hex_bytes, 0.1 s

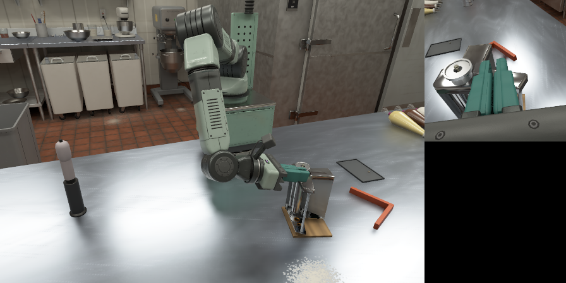R 233 393 614, 95 23 21, 21 0 -98, 6. Camera 579, 1 44 90, 100 -1 0

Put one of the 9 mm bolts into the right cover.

8037FE80A800800800FFC
